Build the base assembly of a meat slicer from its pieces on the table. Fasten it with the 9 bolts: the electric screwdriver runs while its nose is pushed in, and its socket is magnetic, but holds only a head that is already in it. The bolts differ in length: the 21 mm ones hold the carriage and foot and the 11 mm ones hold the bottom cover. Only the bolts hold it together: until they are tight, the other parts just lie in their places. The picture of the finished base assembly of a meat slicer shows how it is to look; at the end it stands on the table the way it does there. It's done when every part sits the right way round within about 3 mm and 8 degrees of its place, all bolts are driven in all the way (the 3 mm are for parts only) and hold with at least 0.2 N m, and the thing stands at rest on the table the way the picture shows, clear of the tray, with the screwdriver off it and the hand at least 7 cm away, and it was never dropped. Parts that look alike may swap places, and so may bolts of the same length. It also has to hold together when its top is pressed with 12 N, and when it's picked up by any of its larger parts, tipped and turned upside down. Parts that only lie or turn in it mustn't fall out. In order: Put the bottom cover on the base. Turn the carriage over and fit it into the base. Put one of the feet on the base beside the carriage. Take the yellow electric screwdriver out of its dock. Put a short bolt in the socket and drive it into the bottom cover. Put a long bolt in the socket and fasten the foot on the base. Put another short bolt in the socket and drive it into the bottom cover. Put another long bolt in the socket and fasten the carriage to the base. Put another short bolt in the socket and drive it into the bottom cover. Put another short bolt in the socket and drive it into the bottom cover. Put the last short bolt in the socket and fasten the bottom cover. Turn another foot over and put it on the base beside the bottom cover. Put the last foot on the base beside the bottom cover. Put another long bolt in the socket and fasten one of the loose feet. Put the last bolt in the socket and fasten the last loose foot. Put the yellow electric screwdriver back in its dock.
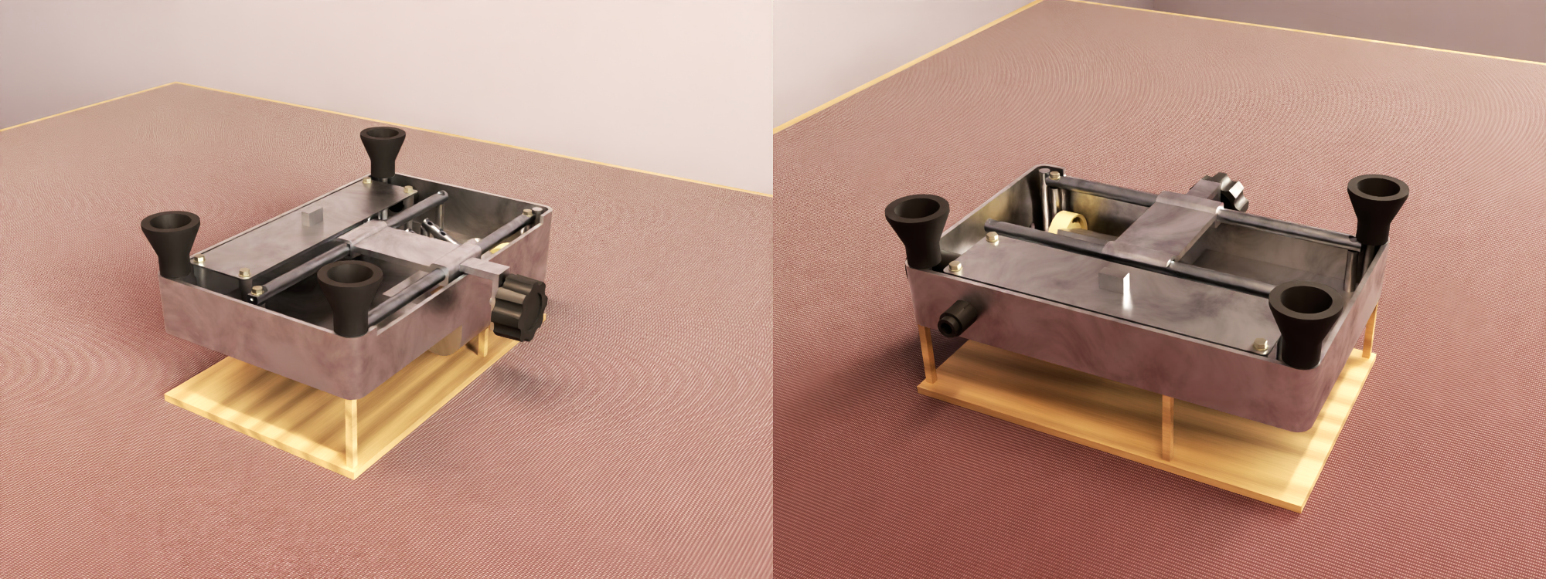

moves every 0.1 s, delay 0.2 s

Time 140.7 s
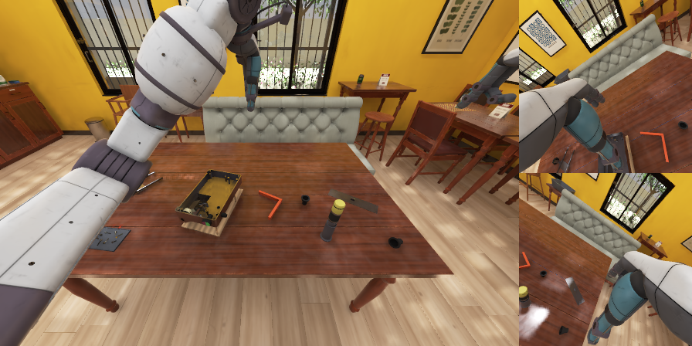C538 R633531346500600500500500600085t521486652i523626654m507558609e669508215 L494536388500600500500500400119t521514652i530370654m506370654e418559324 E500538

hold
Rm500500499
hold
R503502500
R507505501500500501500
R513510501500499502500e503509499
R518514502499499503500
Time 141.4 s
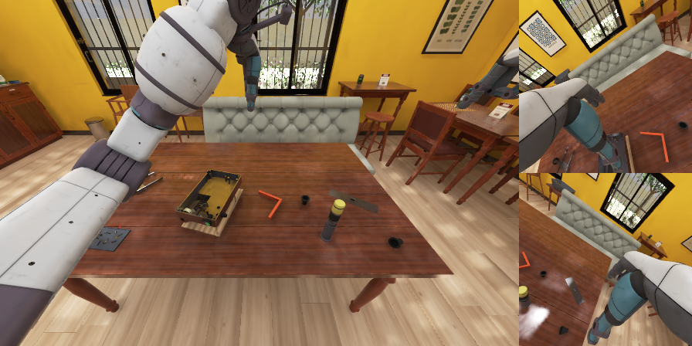C538 R634532346500600500500500600083t521486652i522625654m509555593e669510215 L494536388500600500500500400119t521514652i530370654m506370654e418559324 E500538

R521517503499498503500e504516498
R524524503499498504500e504521499
R527527504499498504500e504525499
R528532505499497505500e505528501
R528539507499496505500e505531503
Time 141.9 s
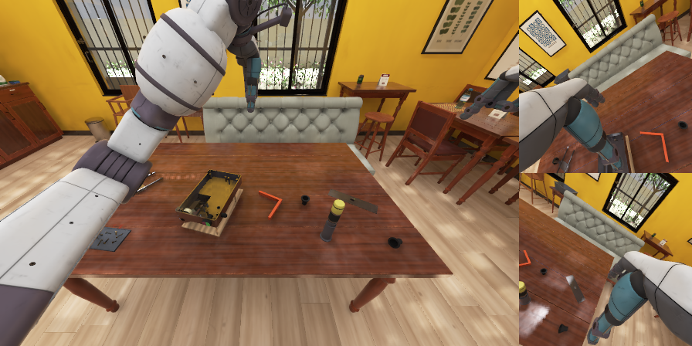C538 R644541347493600499497501600083t521486652i522625654m509555593e671519214 L494536388500600500500500400119t521514652i530370654m506370654e418559324 E500538

R528543509500496505500e504533505
R525552510500495505500
R521555512500494505500
R517558514500493505500e500541515
R511563517500492505500e498545520
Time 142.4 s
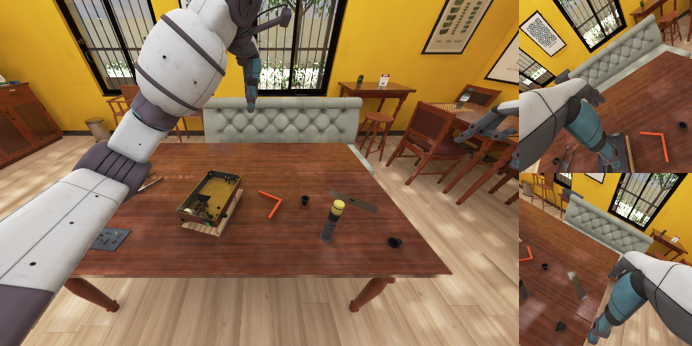C538 R657564351484599497489501599083t521486652i522625654m509555593e673536217 L494537389500600500500500400119t521514652i530370654m506370654e418559324 E500538

R506565520501491504500e496542523
R500564523501490503500e494536526
R492567524501489503500e491536529
R486565527502489502500e489533532
R481563528503488501500e487529533
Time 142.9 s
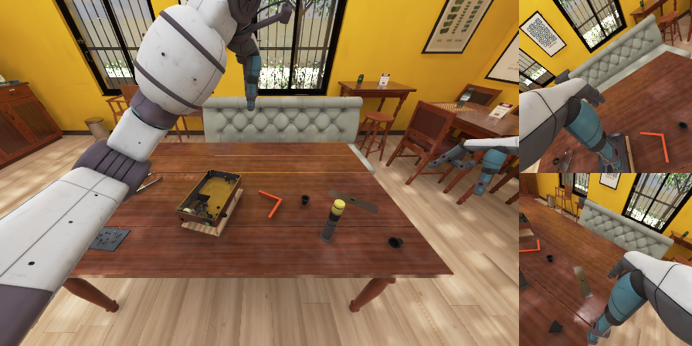C538 R660596361476597494473499596083t521486652i522625654m509555593e670557230 L494536388500600500500500400119t521514652i530370654m506370654e418558324 E500538

R476562529503488500500e486527536
R473555530503488499500e484522537
R471551530503488497500e483519538
R469544530504487497500e482515538
R468541529504487496500e481512538
